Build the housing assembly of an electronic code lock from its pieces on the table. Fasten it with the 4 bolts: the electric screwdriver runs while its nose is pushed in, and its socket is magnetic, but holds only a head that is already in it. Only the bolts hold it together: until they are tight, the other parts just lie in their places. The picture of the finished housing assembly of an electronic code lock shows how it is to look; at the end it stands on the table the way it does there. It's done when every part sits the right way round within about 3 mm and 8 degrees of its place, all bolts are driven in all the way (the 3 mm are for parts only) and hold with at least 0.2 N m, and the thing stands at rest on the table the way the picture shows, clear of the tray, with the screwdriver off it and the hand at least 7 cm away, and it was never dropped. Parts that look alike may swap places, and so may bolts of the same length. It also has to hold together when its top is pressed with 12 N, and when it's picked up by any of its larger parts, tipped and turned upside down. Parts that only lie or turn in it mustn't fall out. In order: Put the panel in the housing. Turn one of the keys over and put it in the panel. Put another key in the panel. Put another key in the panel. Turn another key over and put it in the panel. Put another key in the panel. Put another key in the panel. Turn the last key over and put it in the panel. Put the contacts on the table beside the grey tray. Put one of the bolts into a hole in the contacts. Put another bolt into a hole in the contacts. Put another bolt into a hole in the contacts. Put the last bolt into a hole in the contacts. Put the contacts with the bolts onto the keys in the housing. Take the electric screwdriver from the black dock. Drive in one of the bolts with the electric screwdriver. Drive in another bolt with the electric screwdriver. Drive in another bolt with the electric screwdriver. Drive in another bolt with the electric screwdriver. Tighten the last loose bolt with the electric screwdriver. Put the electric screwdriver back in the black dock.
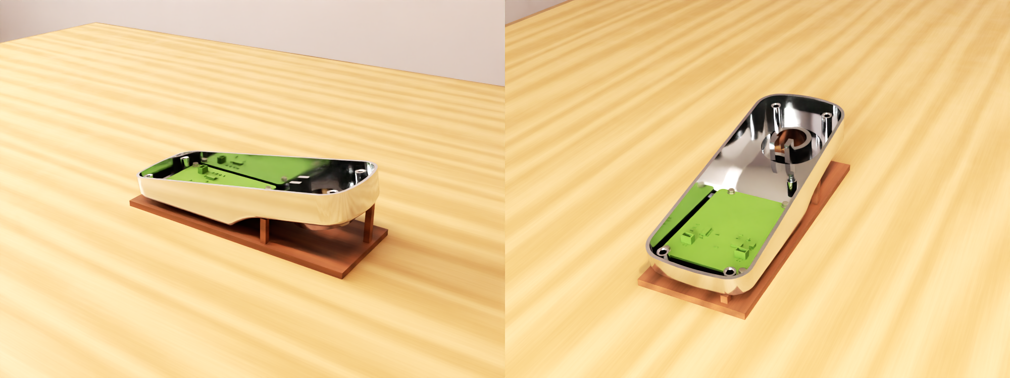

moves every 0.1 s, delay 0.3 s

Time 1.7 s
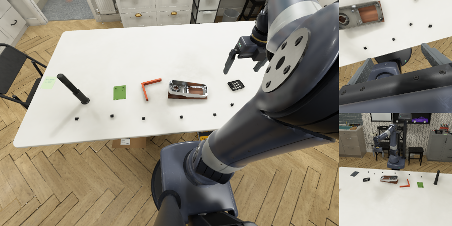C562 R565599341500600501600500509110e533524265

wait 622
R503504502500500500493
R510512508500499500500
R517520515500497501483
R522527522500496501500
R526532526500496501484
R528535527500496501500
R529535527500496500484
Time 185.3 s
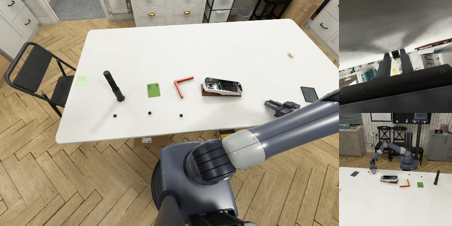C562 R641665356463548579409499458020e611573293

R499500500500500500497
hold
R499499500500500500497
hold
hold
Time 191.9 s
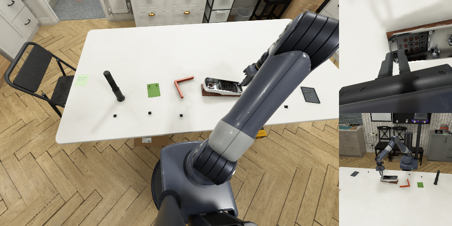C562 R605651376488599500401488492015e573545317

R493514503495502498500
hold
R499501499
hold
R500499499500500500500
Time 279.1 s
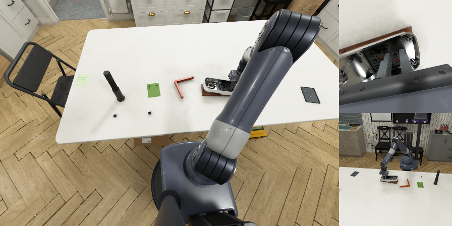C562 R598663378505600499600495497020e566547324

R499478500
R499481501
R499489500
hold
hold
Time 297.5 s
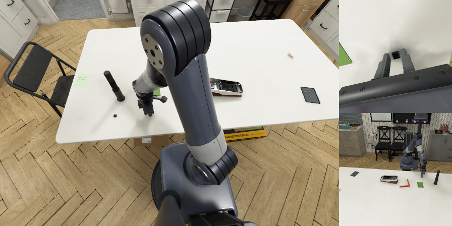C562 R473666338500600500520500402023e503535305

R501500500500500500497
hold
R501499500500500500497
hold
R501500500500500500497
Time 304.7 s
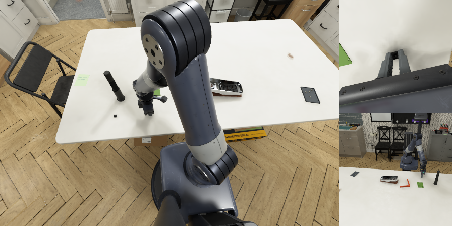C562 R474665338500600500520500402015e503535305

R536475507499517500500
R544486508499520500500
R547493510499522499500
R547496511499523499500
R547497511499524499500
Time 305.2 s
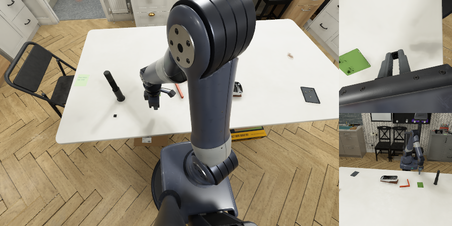C562 R485652341499600499500499400015e514528298

R549496511499524499500
R549496511499523498500
R548496511499523498500
R550497511499523498500
R550498512500523498500
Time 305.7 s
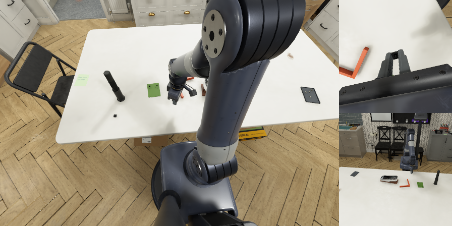C562 R511650346498600497457497410015e526526297

R549498512499523498500
R549498512499523498500
R548498512499523498500
R547498512499523498500
R547498513499523497500
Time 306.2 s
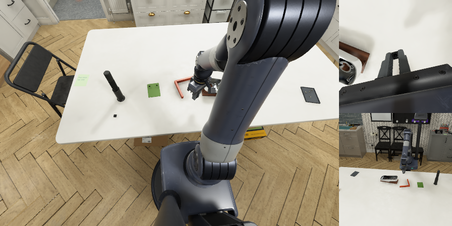C562 R538648353499600496423496437015e536526299

R547499512499523497500
R547499515498521498500
R546498518498518498500
R544496522497515498500
R543495525496512498500
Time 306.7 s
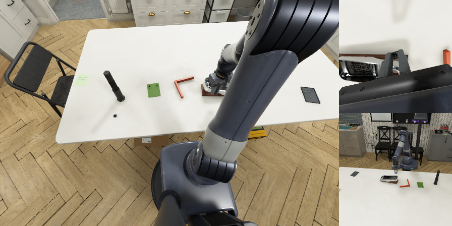C562 R564648359499600494403498476015e546529305

R540496528495508498500
R538497531495506498500
R533505529495504499500
R528517525496503499500
R520523517498502499500
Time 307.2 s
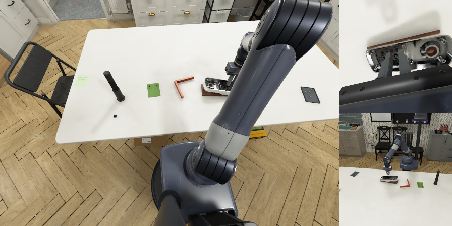C562 R587646373500599486400500499015e557538316

R510523507
R503515501
R500506499500500500500
hold
hold
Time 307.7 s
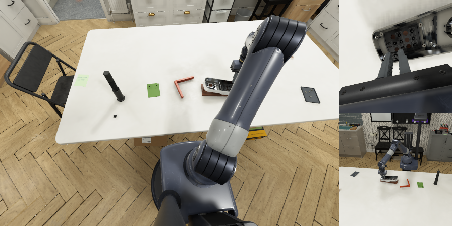C562 R598655382500598481400501503015e566553329

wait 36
R500501499
R499509499497500500500
R498515499495500501500
R499513499
R500509498499500500500
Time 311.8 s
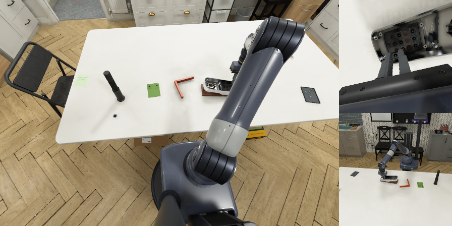C562 R598657382500598480400501503015e566554330

R500504499
R499502499
hold
R500500500
hold
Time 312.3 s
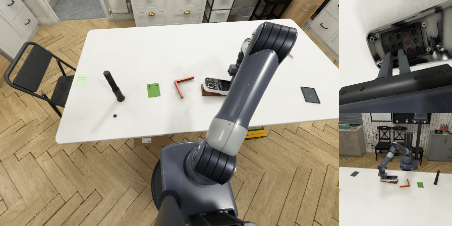C562 R598662382499597476400500503015e568558333

R499500500502500500500
R499500500505500499500
R499500499507499498500
R500500499508499499500
R500500499509500499500
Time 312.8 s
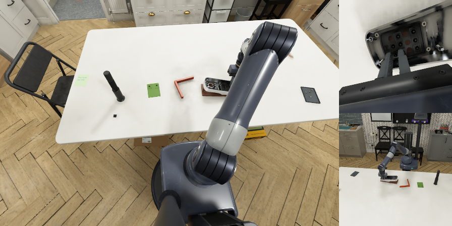C562 R598663382499598478400500503015e567558333

R500500499510500498500
R500500499510500498500
R500500499507500499500
R500499499505500499500
hold
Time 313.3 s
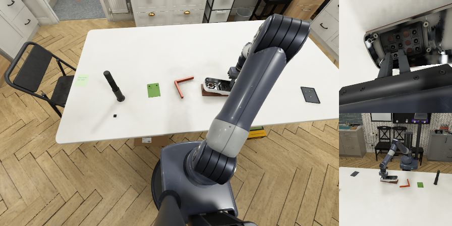C562 R598663382503600495400503503015e566551328

hold
R499500500
hold
hold
hold
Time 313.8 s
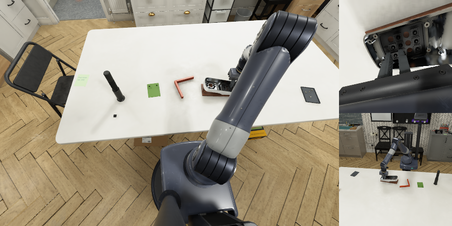C562 R598663382504600501400504503015e566549325

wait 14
R500499500501500500515
R500499500501500500505
hold
R500495499
R501486499
R501480499
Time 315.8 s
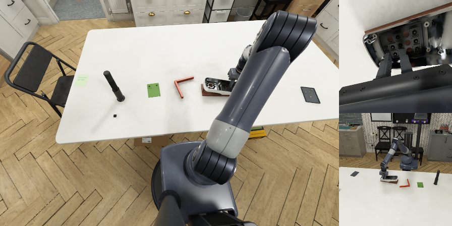C562 R598663382504600501400504503020e566549325

R500478499
R499483499
hold
hold
R500500499
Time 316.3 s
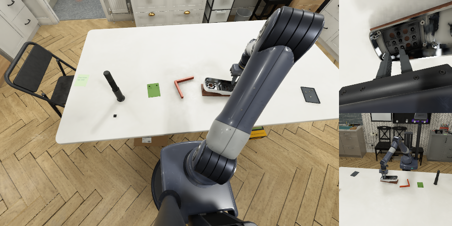C562 R598654382504600502400504503020e564545322

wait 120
R500498499
R499488499500499500500
R497475499500496500504
R485469496501484500500
R472472492502471499500
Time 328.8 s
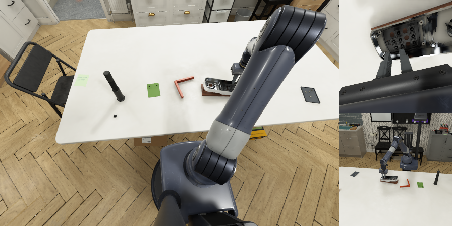C562 R598653382504600501400504503020e564544321

R463483489503462499500
R458494487503456498500
R457501487504455497500
R456502486504455497500
R456502486503455496500
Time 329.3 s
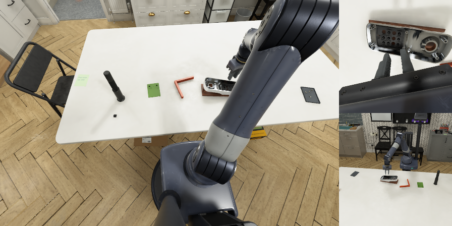C562 R585641378504600507410507457024e556535312

R456502487503455494500
R456503487504455493500
R455503487504455493504
R456502487503455492500
R457501487503455491500
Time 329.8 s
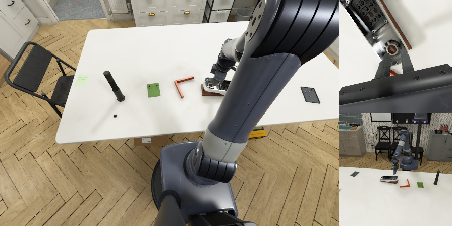C562 R560642371505598517475518405024e544528302

R459502486503456490500
R459503486503457489500
R458503487504457488500
R456502489504456487500
R457502490503457486500
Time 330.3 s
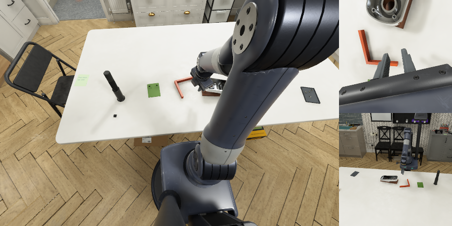C562 R536644364504596527559520422028e536524293

R458503490503457485500
R458503489504458484500
R457503488504458483505
R457503489503459482500
R458504489503460482500
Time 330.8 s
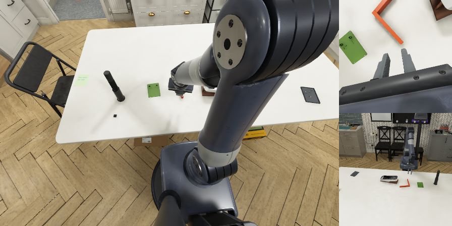C562 R512645358504593537600498493028e528523289

R458504489503460481500
R456504488503459480500
R456504488504460479500
R457503488504461478500
R456502488503461477500
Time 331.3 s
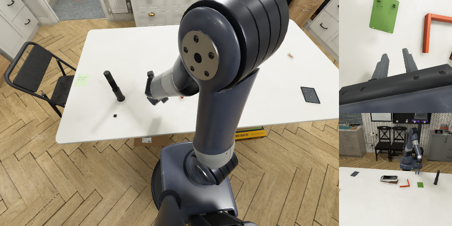C562 R488647352504588547569463563033e518525289

R457502487503462477500
R456503487504462475500
R458503488504463475504
R457503488503463474500
R457503488503464473500
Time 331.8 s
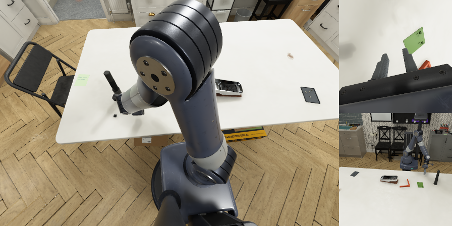C562 R464649345504583556489445583033e502529288

R457503488504465472500
R457502488504465471500
R458502488503466471500
R460503488503468472500
R472510492503478480503
